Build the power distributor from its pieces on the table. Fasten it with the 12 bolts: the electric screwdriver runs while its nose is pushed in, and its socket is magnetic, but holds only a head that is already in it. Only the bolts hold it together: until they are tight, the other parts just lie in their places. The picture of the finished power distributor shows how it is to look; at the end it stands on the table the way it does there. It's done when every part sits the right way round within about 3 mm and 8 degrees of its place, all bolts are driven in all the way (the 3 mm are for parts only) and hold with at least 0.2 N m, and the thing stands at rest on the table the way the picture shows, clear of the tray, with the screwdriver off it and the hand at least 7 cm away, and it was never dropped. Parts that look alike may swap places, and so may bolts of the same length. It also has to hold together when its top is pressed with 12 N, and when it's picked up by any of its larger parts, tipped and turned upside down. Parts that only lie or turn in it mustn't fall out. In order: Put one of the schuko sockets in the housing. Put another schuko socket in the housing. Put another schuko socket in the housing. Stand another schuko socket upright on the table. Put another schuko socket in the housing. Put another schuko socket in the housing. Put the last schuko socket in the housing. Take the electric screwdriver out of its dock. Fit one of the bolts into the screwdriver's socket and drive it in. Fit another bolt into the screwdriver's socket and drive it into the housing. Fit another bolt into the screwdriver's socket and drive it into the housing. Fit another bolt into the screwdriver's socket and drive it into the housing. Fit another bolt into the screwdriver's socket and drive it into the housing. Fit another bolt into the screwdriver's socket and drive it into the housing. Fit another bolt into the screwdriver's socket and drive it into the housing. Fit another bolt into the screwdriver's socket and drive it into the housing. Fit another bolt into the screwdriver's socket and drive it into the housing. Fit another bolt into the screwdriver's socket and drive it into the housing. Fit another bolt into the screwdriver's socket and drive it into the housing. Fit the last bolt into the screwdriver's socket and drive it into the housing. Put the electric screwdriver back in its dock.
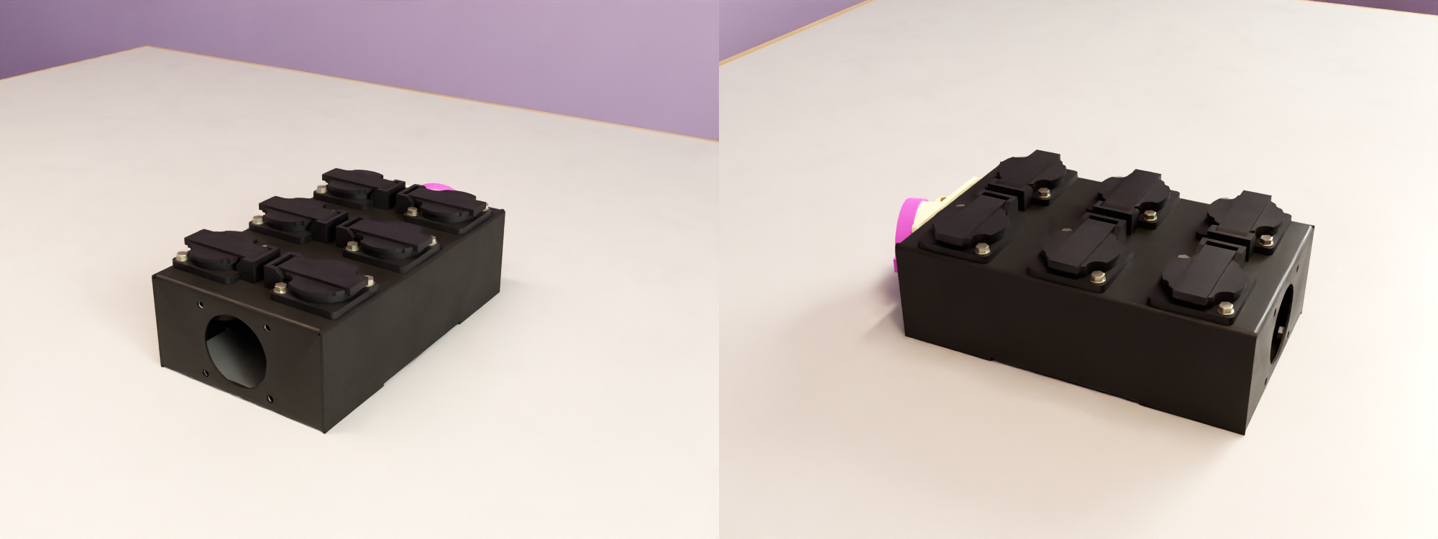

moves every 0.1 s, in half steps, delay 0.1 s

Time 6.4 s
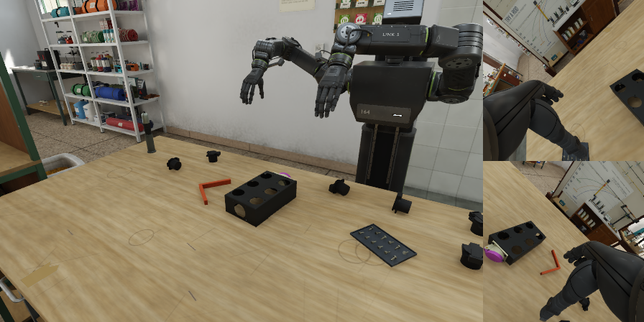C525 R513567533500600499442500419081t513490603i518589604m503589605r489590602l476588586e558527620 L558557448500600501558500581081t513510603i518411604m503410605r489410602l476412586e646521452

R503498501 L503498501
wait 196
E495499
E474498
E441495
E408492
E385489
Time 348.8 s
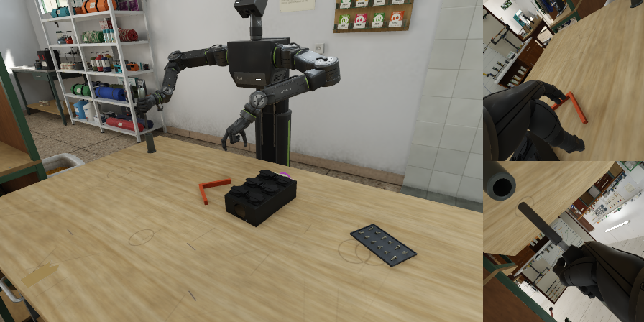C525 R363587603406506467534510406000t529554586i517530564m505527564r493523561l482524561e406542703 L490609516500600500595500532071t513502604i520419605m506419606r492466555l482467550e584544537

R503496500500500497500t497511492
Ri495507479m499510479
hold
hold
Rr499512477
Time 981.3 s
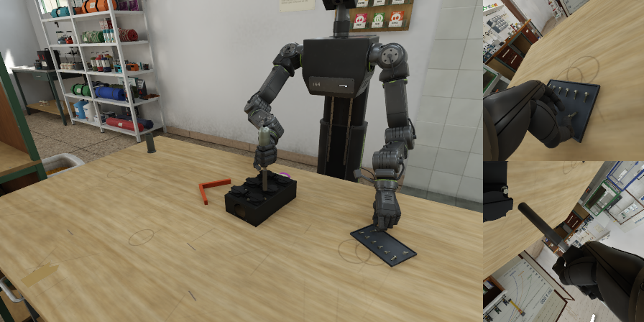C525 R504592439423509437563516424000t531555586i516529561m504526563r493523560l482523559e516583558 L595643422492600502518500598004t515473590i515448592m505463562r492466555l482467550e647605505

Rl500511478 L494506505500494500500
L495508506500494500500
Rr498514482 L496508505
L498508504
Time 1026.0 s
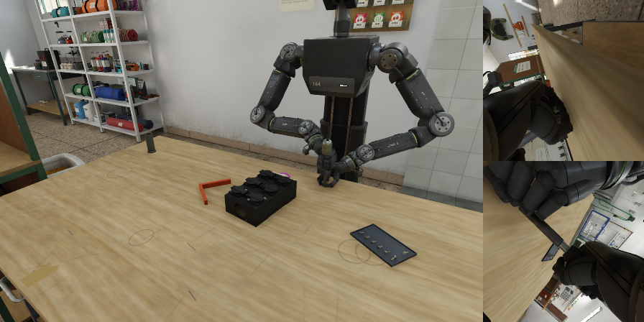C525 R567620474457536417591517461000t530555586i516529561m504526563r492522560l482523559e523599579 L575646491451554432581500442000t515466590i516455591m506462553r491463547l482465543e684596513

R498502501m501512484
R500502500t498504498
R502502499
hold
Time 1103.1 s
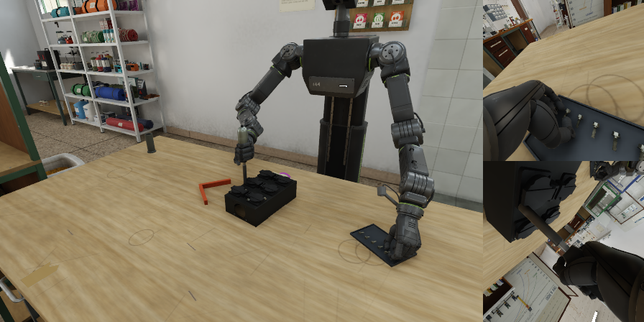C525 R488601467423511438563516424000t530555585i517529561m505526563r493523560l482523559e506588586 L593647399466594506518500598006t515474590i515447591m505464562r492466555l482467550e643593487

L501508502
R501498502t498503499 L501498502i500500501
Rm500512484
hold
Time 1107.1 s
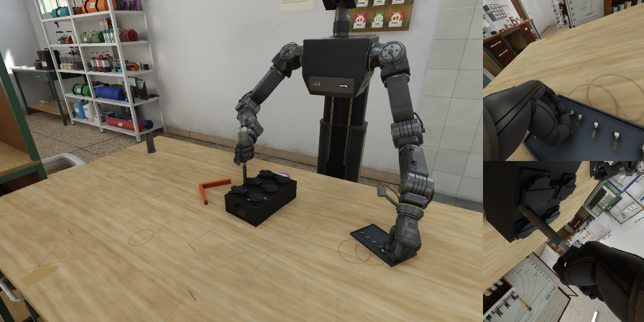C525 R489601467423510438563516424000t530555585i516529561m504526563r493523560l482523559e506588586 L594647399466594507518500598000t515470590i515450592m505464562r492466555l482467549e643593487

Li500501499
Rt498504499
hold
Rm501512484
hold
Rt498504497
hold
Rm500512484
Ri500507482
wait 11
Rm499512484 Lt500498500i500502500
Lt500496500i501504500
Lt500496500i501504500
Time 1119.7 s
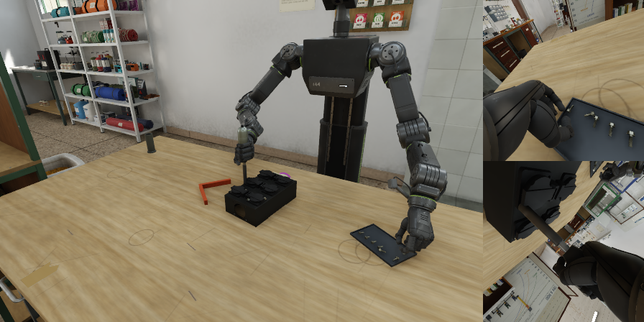C525 R489601467423510438563516424000t530555585i516529561m504526563r493522559l482523559e506588586 L599640398466594507518500598004t514472591i515448592m506463562r492466555l482467550e648593487

Rm501512484 L491496502498522501500
Rt499503499 L484496502500540500500
Ri500507482r499515485 L481496502500556500500
L481494502500556500500
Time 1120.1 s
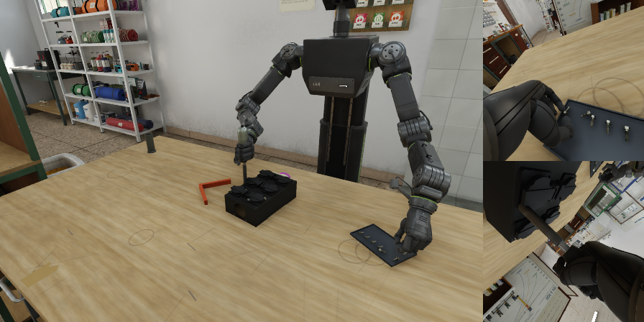C525 R489601467423510438563516424000t531555586i516529561m505526563r493522559l482523559e506588586 L597640398468594513537499593004t514472591i515448592m506463562r492466555l482467550e647589482

L484494502498546501500
L490496503500530503500
Rm500512484l498511478
L500500503500506500500
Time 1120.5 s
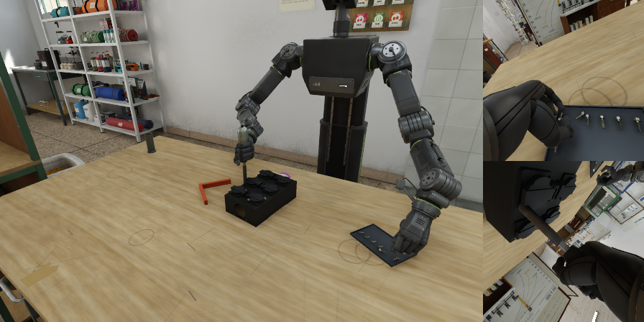C525 R489601467423510438563516424000t531555586i517529561m505526563r493522559l482523559e506588586 L595640398471594520556500583004t514472591i515448592m506463562r492466555l482467550e643584477

Rr498515485
L500500503
Rt498504497
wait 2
Rl499512478
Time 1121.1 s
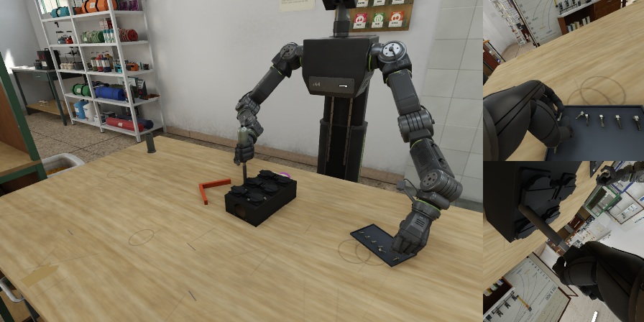C525 R489601467423510438563516424000t530555585i516529561m505526563r493523560l483523559e506588586 L595640398471594520556500583004t514472591i515448592m506463562r492466555l482467550e642583477

hold
Rl500512478
hold
hold
hold
hold
Rt498503499m499512484
hold
hold
Rm500512484
hold
hold
hold
hold
Rt498504498
hold
Rr498515486
hold
hold
Rm501512484l499512478
Rr498514484
hold
Ri499507483
Rt497504497m500512484
hold
hold
Rt498504498l498511479
hold
Rr499514483
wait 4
Rl499512478
hold
Rl500512478
hold
L501498504
Rr498514483 L496502505
Rm499512484 L495504506500502500500
L492506509
L493506508500502500500
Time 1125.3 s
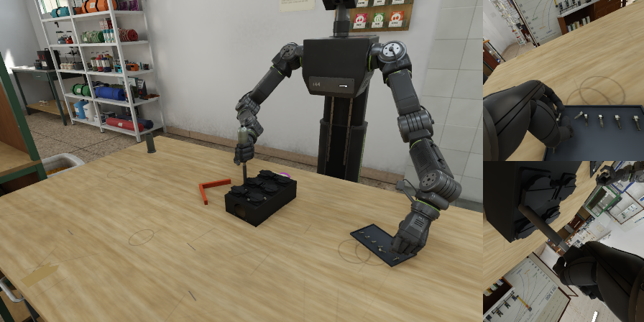C525 R489601467423510438563516424000t530555585i516529561m504526563r493523560l483523559e506588586 L594641398471594520557500582004t514472591i515448592m506463562r492466555l482467550e642583477

Rm500512484 L494506509500502500500
Rr499514482 L493506508500504500500
L492506509
L492508509
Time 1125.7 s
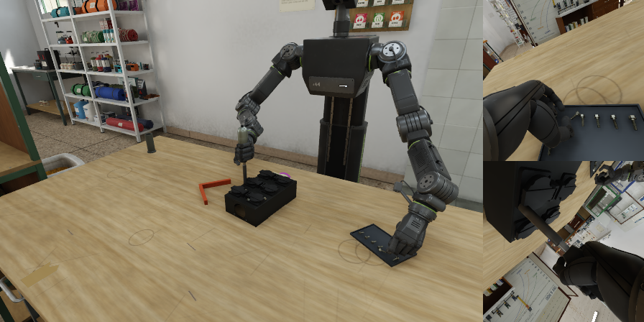C525 R489601467423510438563516424000t530555585i516529561m504526563r493523560l483523559e506588586 L593643399472594521558500581004t514472591i515448592m506463562r492466555l482467550e641583477

L493508510500502500500
L493508510
Ri500507482 L493506510500502500500
Rt499504498 L494508509500502500500
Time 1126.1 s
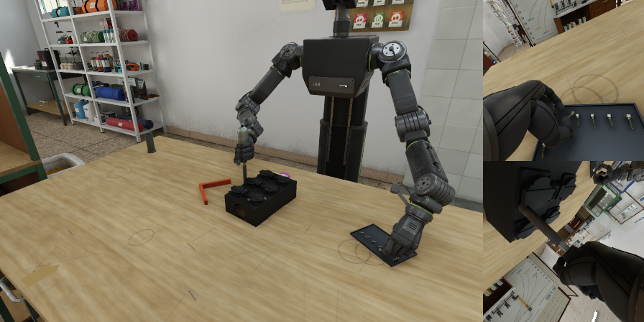C525 R489601467423510438563516424000t530555585i516529561m504526563r493523560l483523559e506588586 L591644400472594521559500581004t514472591i515448592m506463562r492466555l482467550e640583477

Rm501512484 L498508507
L499508506
L500506503
Rt498504497l498512479 L501504502
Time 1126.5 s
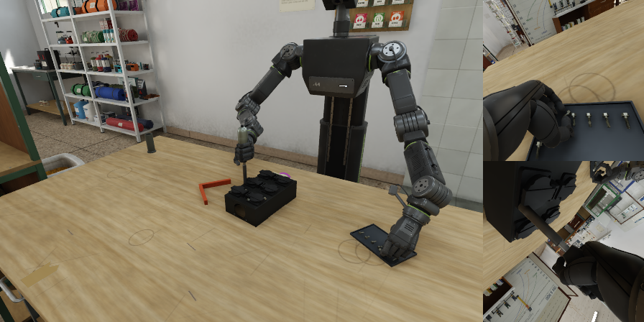C525 R489601467423510438563516424000t531555586i517529561m505526563r493523560l483523559e506588586 L591646401472594521560500580004t514472591i515448592m506463562r492466555l482467550e638583477

Rm500512484r498514482 L501504502
Rl499512479 L502504503
L501506504
L501496504
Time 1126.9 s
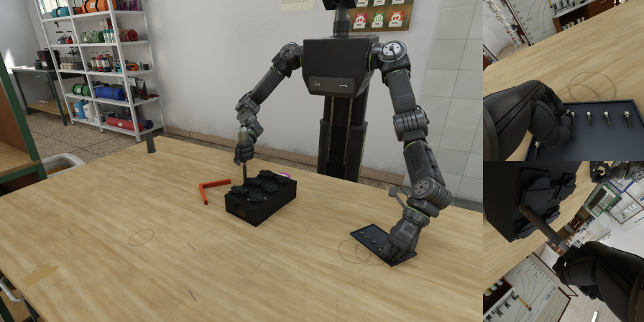C525 R489601467423510438563516424000t531555585i517529561m505526563r493522559l482523559e506588586 L591647400472594521560500580004t514472591i515449591m506463562r492466555l482467550e637582476

hold
Rr498515484
hold
hold
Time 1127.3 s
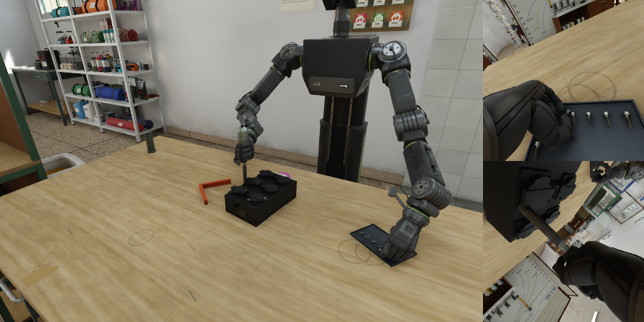C525 R489601467423510438563516424000t531555585i517529561m505526563r493522558l482523559e506588586 L591647401472594521560500580004t514472591i515449591m506463562r492466555l482467550e638582476

hold
Rt498504499r498515485
hold
hold
Rm499512484
Rt498504497
hold
Rm500512484r498515485l498511478
hold
Ri499507483
hold
hold
Rt498504498
Rl499512479
Rr499515485
Rl500512478
Rm501512484
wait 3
Lt500499500i500501500
Rm500512484 L502496506t501496498i501503498m500500499r500500499l500500499
L503496508t501493497i501506497m500500497r500500498l500500498
Rr498515486 L504496509t501493497i501506497r500500497
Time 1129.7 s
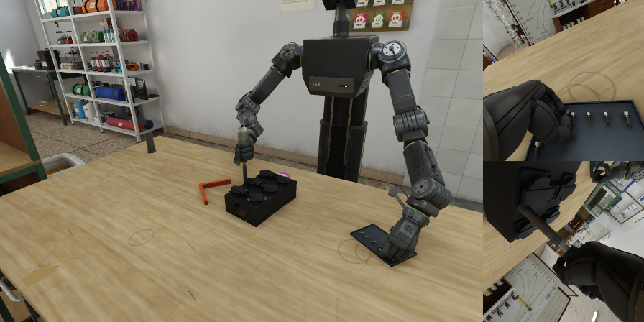C525 R489601467423510438563516424000t531555586i516529561m505526563r493522559l483523559e506588586 L591647401472594521560500580000t515468589i516453589m506463560r492466554l482467549e638583477

L505496506m500500497l501500498
L504498505t500497499m500500497r500500498l501500498
L502500503t499505503i499497503m500501503r500500502l500500502
Rt497504498 Lm499500504r500500502
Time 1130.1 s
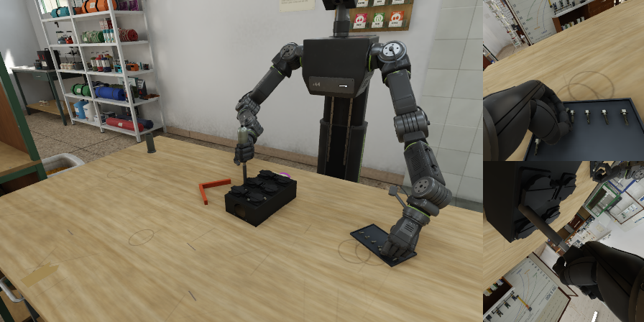C525 R489601467423510438563516424000t531555586i516529561m505526563r493523560l483523559e506588586 L591647401472594521560500580000t515466588i516454589m506464558r492467552l483467548e639584477

Rr498514484 L501502504
L501498504i499497502r500500502
Ri500507482 Li499497503m500500501
Li499496503
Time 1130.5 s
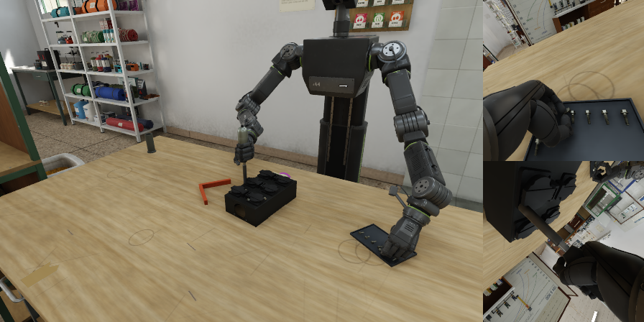C525 R489601467423510438563516424000t530555586i516529561m505526563r493523560l483523559e506588586 L591647401472594521560500580000t514470591i515451592m505464562r492467555l482467550e639583477

Li500499501
Li500501499
Rt498501499
Rt499500500r499514483
Rm499512484
